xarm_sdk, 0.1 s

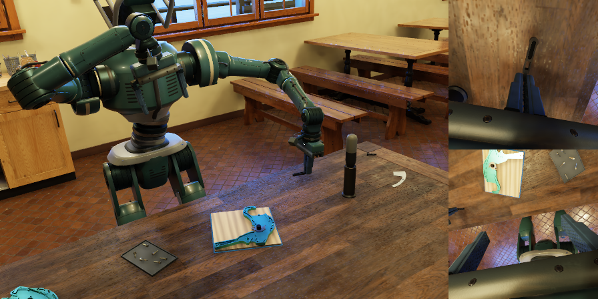R 357 -47 439, -2 20 -98, -6 -98 -20, 110. L 347 466 66, -4 -6 -100, -99 16 3, 4. Base. Camera 1375 -409 740, -81 43 -39, 49 87 -7
right.set_servo_cartesian([357.3, -47.1, 438.7, -168.6, 2.1, -3.3])
right.set_gripper_position(850)
left.set_servo_cartesian([347.2, 466.3, 66.2, 178.5, -3.7, -99.1])
left.set_gripper_position(29)
base.move(0.0, 0.0, 0.0)

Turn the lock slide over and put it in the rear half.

right.set_servo_cartesian([367.3, -51.4, 408.1, -156.6, 4.4, -6.3])
right.set_gripper_position(811)
left.set_servo_cartesian([350.0, 420.6, 87.2, 173.7, -11.7, -86.3])
left.set_gripper_position(2)
